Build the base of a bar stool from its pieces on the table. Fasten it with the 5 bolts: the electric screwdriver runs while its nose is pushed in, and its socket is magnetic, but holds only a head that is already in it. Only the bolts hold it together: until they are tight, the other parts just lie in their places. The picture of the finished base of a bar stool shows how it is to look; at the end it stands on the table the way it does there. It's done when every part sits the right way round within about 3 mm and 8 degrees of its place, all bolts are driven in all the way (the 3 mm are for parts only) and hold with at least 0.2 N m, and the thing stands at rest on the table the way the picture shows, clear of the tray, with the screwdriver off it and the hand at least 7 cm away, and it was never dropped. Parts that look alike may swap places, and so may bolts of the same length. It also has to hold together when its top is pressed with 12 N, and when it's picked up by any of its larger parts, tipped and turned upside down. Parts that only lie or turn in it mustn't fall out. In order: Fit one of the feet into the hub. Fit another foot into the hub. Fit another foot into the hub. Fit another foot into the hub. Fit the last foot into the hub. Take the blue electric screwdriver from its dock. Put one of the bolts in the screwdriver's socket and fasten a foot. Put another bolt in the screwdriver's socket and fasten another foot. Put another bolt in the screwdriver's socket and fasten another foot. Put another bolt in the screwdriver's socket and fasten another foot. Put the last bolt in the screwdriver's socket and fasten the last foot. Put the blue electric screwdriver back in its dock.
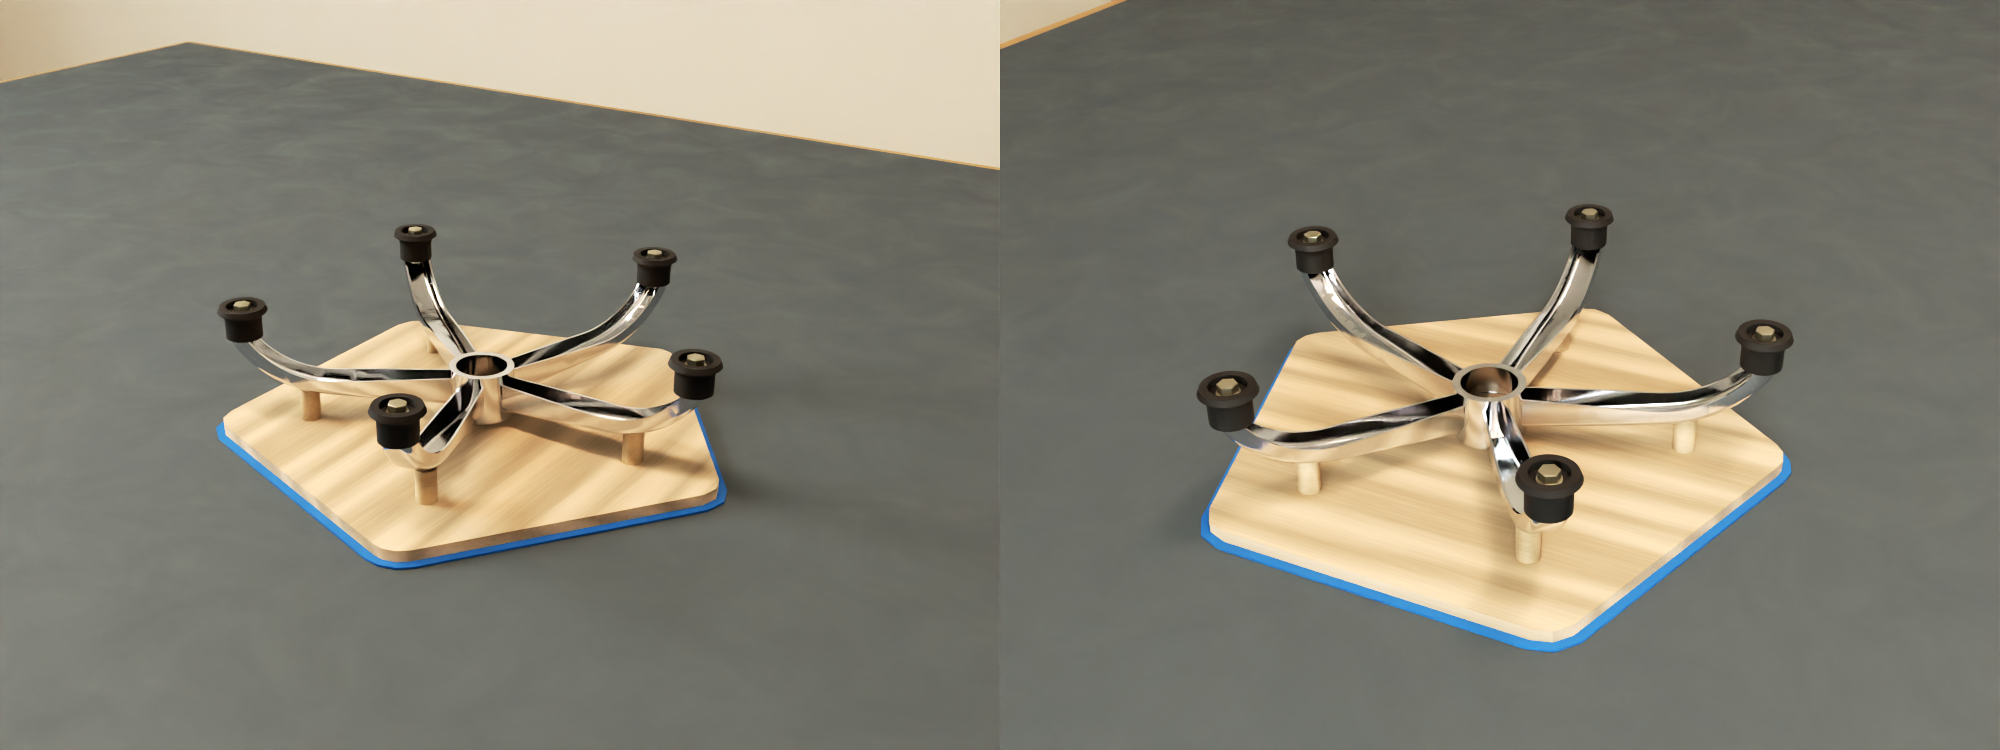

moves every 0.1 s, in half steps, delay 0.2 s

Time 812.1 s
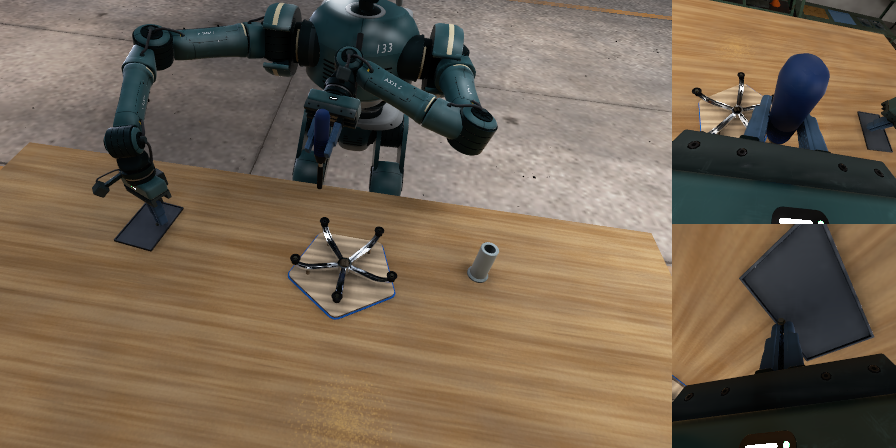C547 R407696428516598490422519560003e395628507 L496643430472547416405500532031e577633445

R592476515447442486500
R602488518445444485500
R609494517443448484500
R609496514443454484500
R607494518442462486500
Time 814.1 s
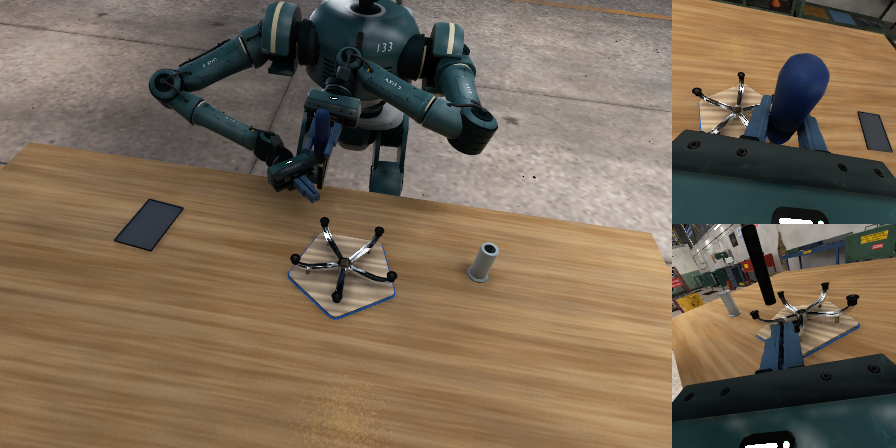C547 R497680436560504420420500440003e398659510 L496643430472547416405501532031e577633445

hold
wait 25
R502496501498502499500
R505488503495500496500
R506484505494500495500
R505484504
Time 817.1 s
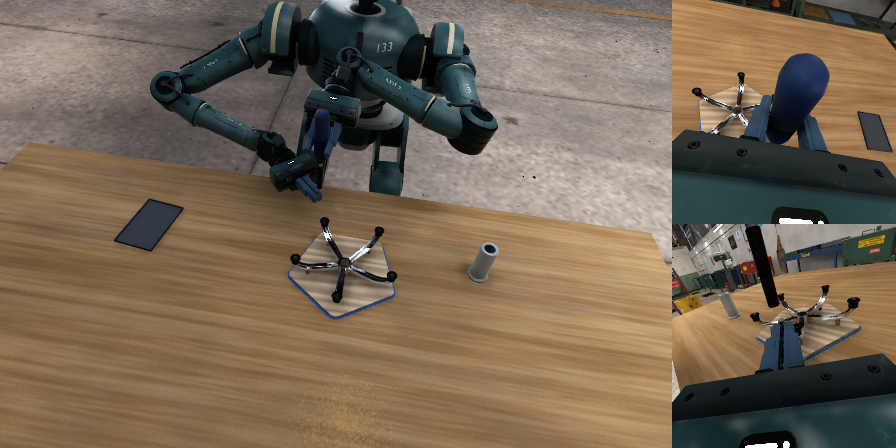C547 R498680436559503420419500441003e399660509 L496643430472547416405501532031e577633445

R504486502
R503486499
R501488498
R500492500
R503494499
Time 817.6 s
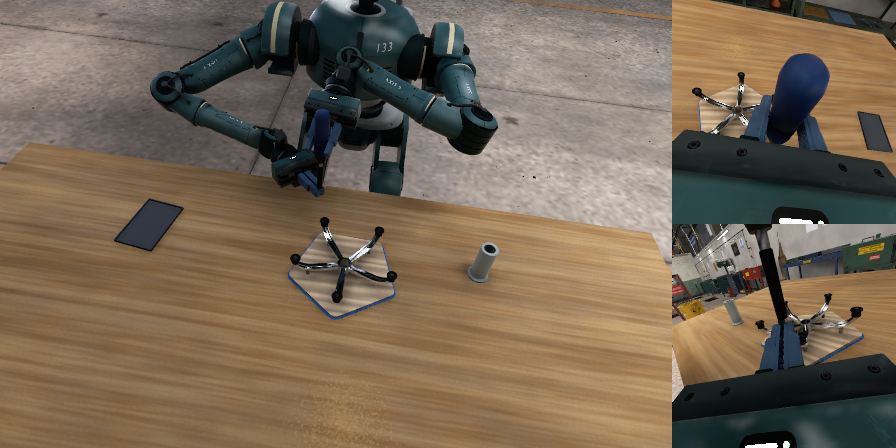C547 R499676437559500419419500441003e399660509 L496642430472547416405500532031e577633445

R504496497
R504496495498498499500 L500502500500502500500
R504494495500496500500 L498502499500504500500
R504494497504490502500 L497502501502512501500
R502494501510482507500 L495502502502520501500
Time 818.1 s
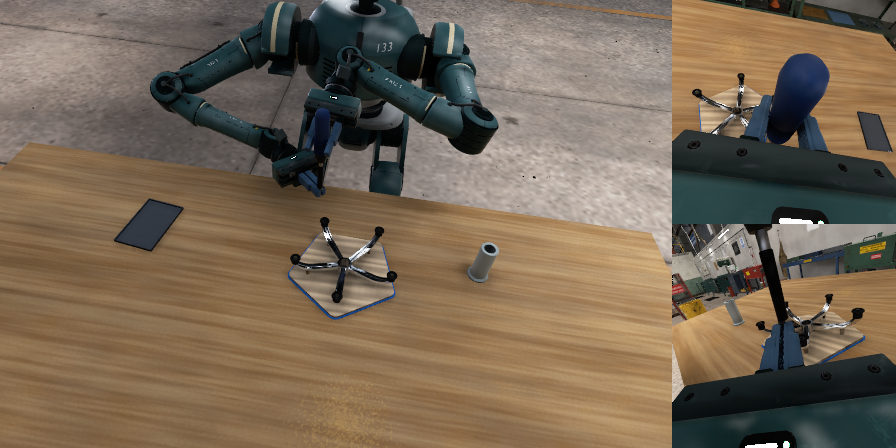C547 R500676436560500420420500440003e399659508 L496642430472546416405501532031e578633445

R499494502514474513500 L495502502502526501500
R498496504515468516500 L494502504500534500500
R498496504513466515500 L496504505500538500500
R496496503510468516500 L496504505501538498500
R497496501508466511500 L493504506501538498500
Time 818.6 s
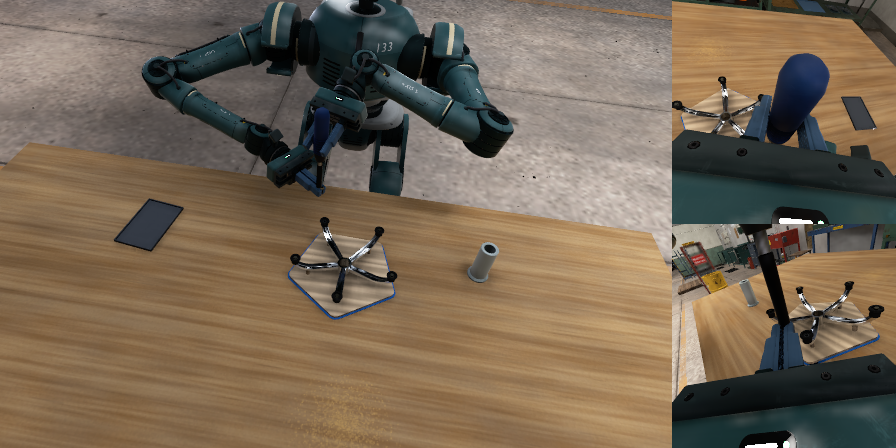C547 R500675436575516436435501424003e396650508 L494642431452546425416500554031e586635445

R499498502503466504500 L495504506500538500500
R499500502500470500500 L497504507502536501500
R499498502498472499500 L497504505501532498500
hold
R499498502499502497500 L501502498500498500500
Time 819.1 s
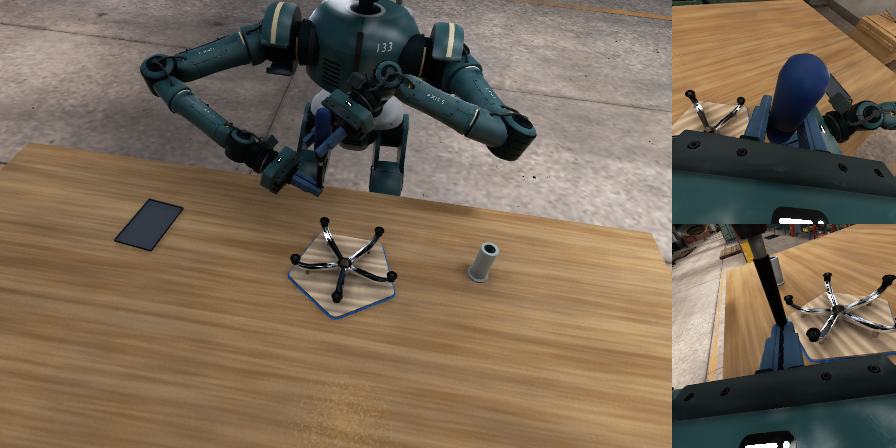C547 R499675437590525463462501407003e396648507 L493642433429546446439500579031e601638448

R501496503501508498500 L500500500500492500500
hold
R500498500
hold
hold
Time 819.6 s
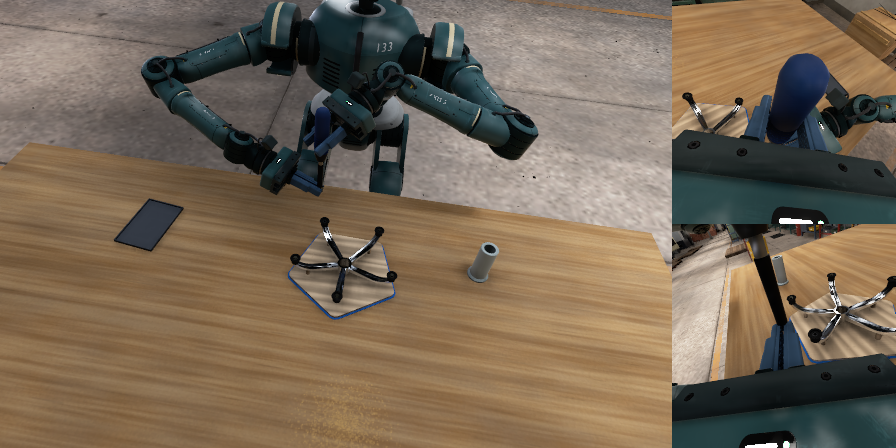C547 R499675437590524464463501407003e396649507 L493642433429547447440500580031e602638449

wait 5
R500500500
R501504498499500497500
R501508498496500494500
R500512500496500489500
R502514501493500483500
R504512500491500478500
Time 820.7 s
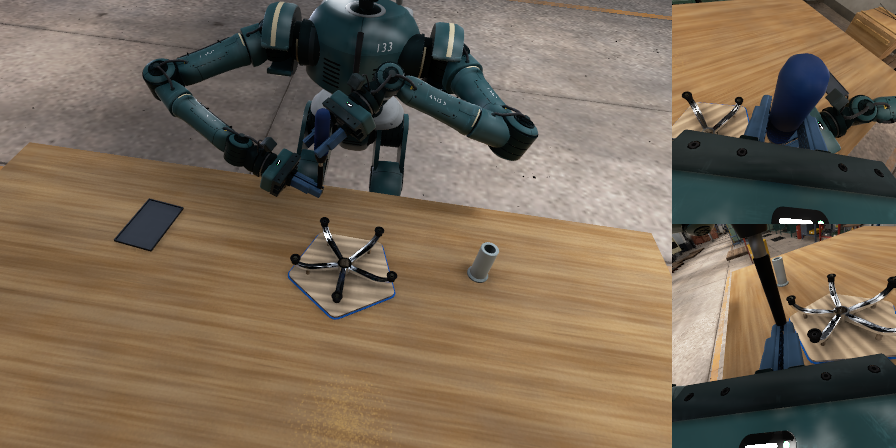C547 R500676437590523464463500407003e397652508 L493642433429547447440500580031e602638449

R501508498492500480500 L500498500
R498504499495500487500
hold
R500502500499502497500
hold
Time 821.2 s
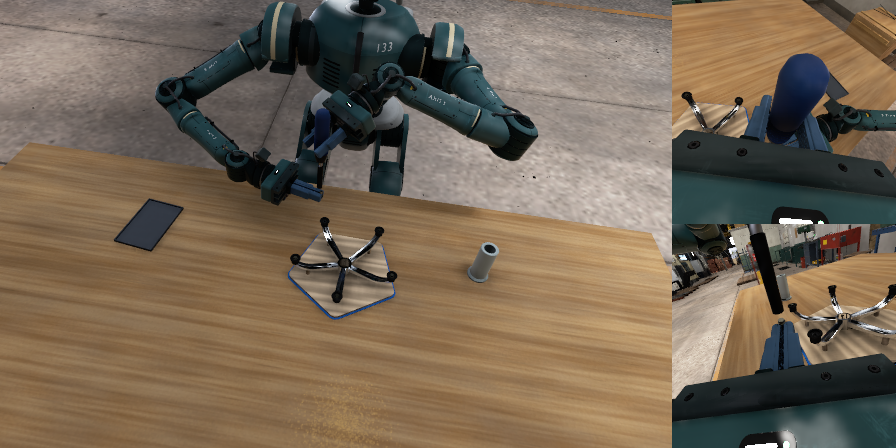C547 R500679437593505463463500407003e400667513 L493642433429547447440500580031e602638449

R500500500500500500500
hold
hold
hold
hold
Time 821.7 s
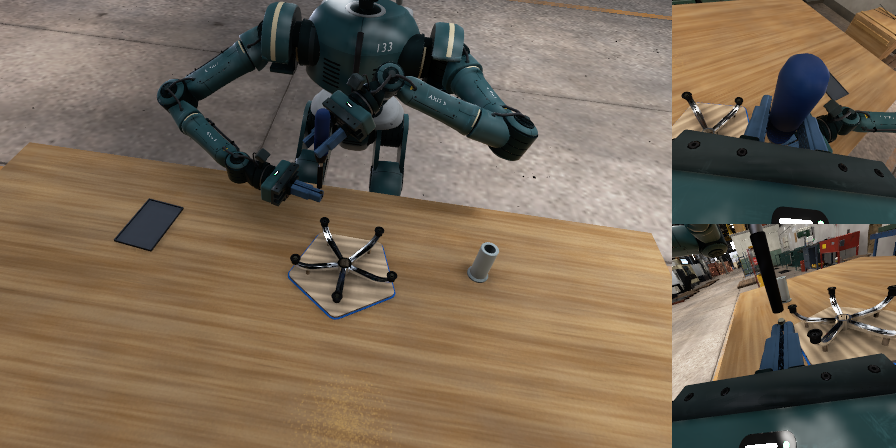C547 R500679437593504463463500407003e400667513 L493642433429547447440500580031e602638449

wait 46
R499498502499500497500
R496494503498500495500
R492490503498500495500
R492488503
R496488503
R500490500
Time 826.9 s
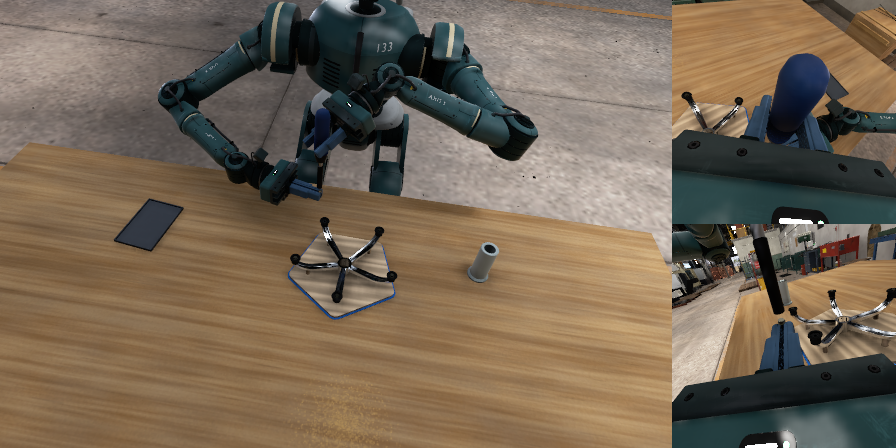C547 R499678437593501463463500407003e400669515 L493642433429547447440500580031e602638449

R500492500
hold
R501496498
R504496497
R505496498 L500500500500498500500
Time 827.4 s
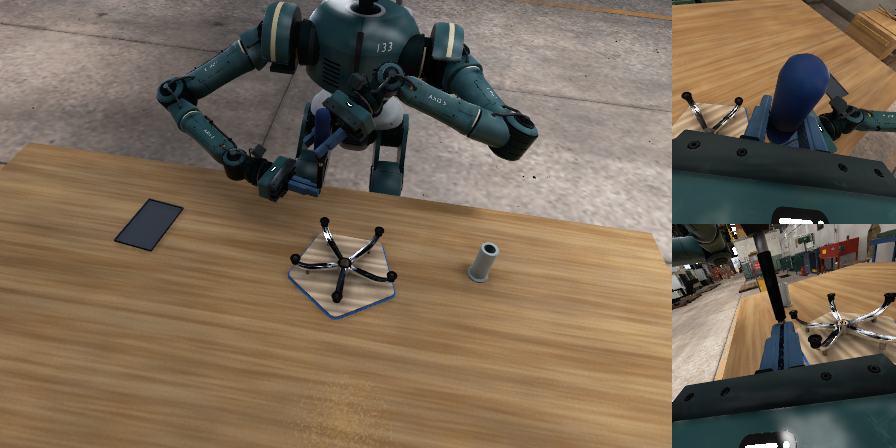C547 R498676437593501463463500407003e400667515 L493642433429547447440500580031e602638449

R505496498499504497500 L501500498500496500500
R504496497501508503500 L501500498500492500500
R501496498506516512500 L501502498501482503500
R499494502507522517500 L501502498501476503500
R499494502508526515500 L501500498501470503500
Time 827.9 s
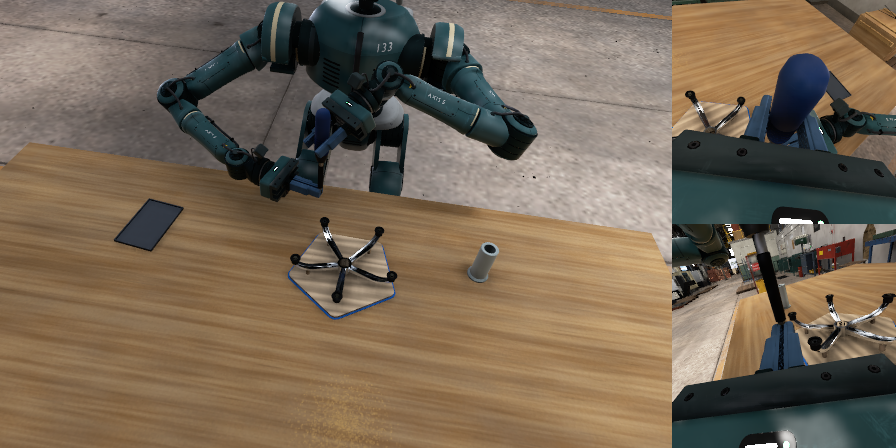C547 R499675436592502460460501408003e400667515 L493642432431547444437500578031e601638448

R498494499510528516500 L504500495499468502500
R498496499510530516500e491416467 L504500495499466502500
R497496501509532513500 L506500496501462503500
R496498503506534507500 L508502497501462503500
R497498501502534501500 L508502497501464503500
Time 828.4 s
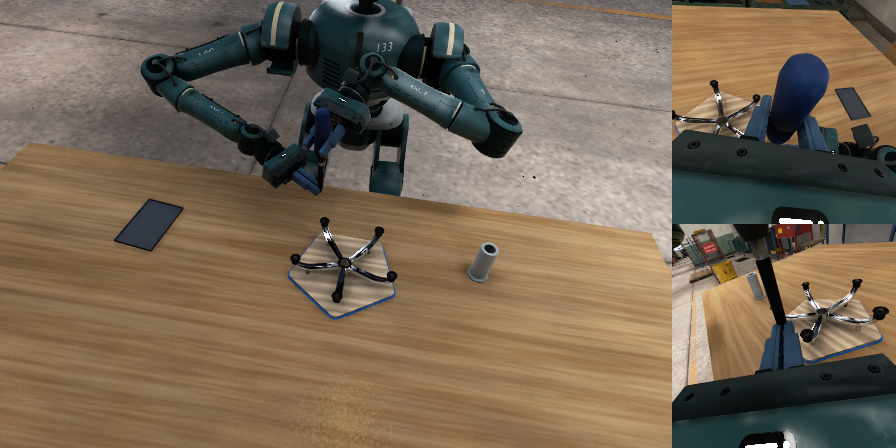C547 R499674437577520439437501422003e395647510 L494642431450547427418501557031e590635446

R498498499500530500500 L508502497499466502500
R498496499498522499500 L504500500498474499500e460484501
R500496500498506499500 L502500501498492499500e493480501
R500498500500494500500e495488506 L500500500500506500500
R500498500500494500500
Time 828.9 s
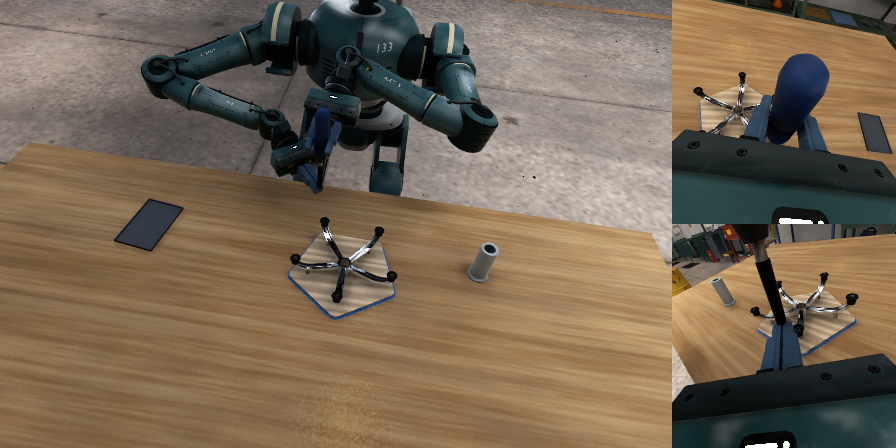C547 R498674437555524420418500443000e397647504 L496642431475547415404501529031e576631445

hold
R498502499 L497504501502502501500
R500500500 L500498500500500500500
hold
hold
